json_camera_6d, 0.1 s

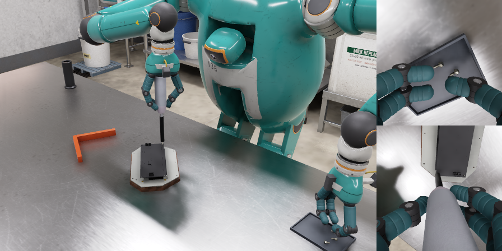R -73 -61 1073, -5 89 45, -97 7 -23, 18, tips 0 -17 143, 12 19 145, -12 17 145. L 309 219 834, -8 90 43, 15 44 -89, 10, tips 0 15 130, 12 -13 131, -12 -13 131. Base. Camera 608, -1 -88 -47
{"right": {"position": [-0.073, -0.061, 1.073], "rotation": [0.232, 0.452, -0.861, -0.972, 0.066, -0.227], "gripper": 0.018, "thumb": [0.000, -0.017, 0.143], "index": [0.012, 0.019, 0.145], "middle": [-0.012, 0.017, 0.145]}, "left": {"position": [0.309, 0.219, 0.834], "rotation": [0.985, 0.000, 0.172, 0.155, 0.437, -0.886], "gripper": 0.010, "thumb": [0.000, 0.015, 0.130], "index": [0.012, -0.013, 0.131], "middle": [-0.012, -0.013, 0.131]}, "base": [0.000, 0.000, 0.000]}

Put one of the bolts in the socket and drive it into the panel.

{"right": {"position": [-0.073, -0.061, 1.073], "rotation": [0.231, 0.453, -0.861, -0.972, 0.065, -0.227], "gripper": 0.004, "thumb": [0.000, 0.008, 0.131], "index": [0.012, -0.006, 0.134], "middle": [-0.012, -0.003, 0.136]}, "left": {"position": [0.309, 0.219, 0.834], "rotation": [0.985, 0.000, 0.172, 0.155, 0.437, -0.886], "gripper": 0.010, "thumb": [0.000, 0.015, 0.130], "index": [0.012, -0.013, 0.131], "middle": [-0.012, -0.013, 0.131]}, "base": [0.000, 0.000, 0.000]}
